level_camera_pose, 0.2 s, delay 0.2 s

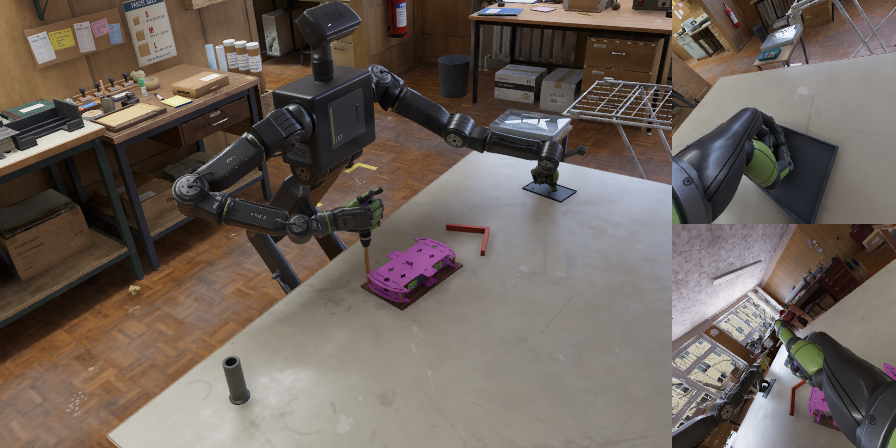R 39 746 1348, 64 -2 77, 77 -7 -64, 0, tips 67 94 80, 22 45 76, 5 43 75, -11 40 74, -28 42 74. L 649 1003 1765, 21 98 -1, -1 -1 -100, 0, tips 19 -41 104, 20 -54 105, 6 -45 63, -10 -43 56, -22 -42 51. Base. Camera 1759, -5 52 85, 100 9 0
R510687587564498577577493436000t500500500i500500500m500500500r500500500l500500500 L662751691521598499499499400000t500500500i500500500m500500500r500500500l500500500 B500500500

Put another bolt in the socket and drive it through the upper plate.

R510686587564497577577494436000t498501500i500500496m500501495r500500496l500500499 Lt500497500i500503499m500500501
